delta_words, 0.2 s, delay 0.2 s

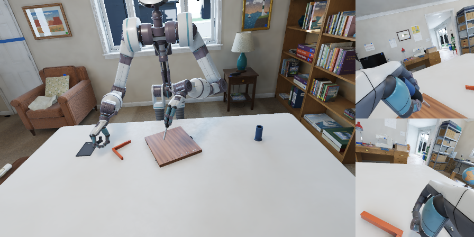R -528 713 980, 19 93 -31, -70 -10 -71, 0, tips 24 50 133, 28 65 136, 9 54 84. L -104 580 1006, -35 87 -35, 6 39 92, 21, tips 22 -36 153, 33 -79 154, 9 -76 154. Base. Camera 760, -4 49 87, 100 9 0

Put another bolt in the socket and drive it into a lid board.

R right 68 up 4 near 10 tipnear 4 ccw 14 tipright 8t500502499i500498499m500500500 L up 1 close 15t505469489i497521492m500509496
